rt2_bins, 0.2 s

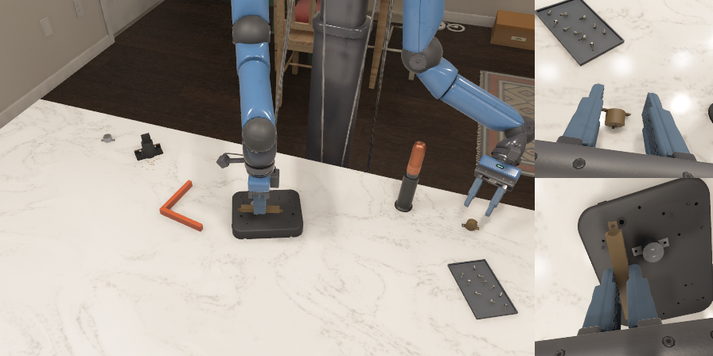R 480 4 839, 0 -1 -100, -93 -37 1, 13. L 252 501 835, 78 -20 -59, -25 -97 1, 42. Base. Camera 1206 360 1674, -67 -31 -68, -42 91 0

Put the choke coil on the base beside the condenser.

0 133 142 119 129 128 144 255 127 130 122 127 128 129 141 128 128 128
